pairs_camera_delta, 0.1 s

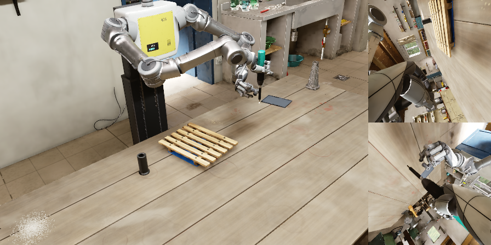R 397 -224 1421, 98 21 -3, 3 -4 100, 0, tips 25 83 119, 25 77 90, 6 49 77, -12 46 76. L 333 -129 1555, 64 60 -48, 74 -33 58, 3, tips 17 -37 122, 19 -65 123, 7 -47 80, -11 -44 71. Base. Camera 876, -7 -86 -50

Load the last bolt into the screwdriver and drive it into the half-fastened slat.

R: position x=-29 y=+9 z=+4 rotation rx=+0.5 ry=+0.2 rz=+0.5 thumb thumb_x=+3 thumb_y=+13 thumb_z=-10 index index_x=+0 index_y=-3 index_z=-2 middle middle_x=+0 middle_y=+0 middle_z=-3 ring ring_x=+0 ring_y=+1 ring_z=-3 | L: position x=+6 y=-16 z=+20 rotation rx=+2.1 ry=-7.3 rz=+2.8 grip=-3 thumb thumb_x=+1 thumb_y=-8 thumb_z=-2 index index_x=+1 index_y=+7 index_z=-3 middle middle_x=+0 middle_y=+0 middle_z=-4 ring ring_x=+0 ring_y=+0 ring_z=-3 | base forward=+0 left=+0 turn_left=+0.0
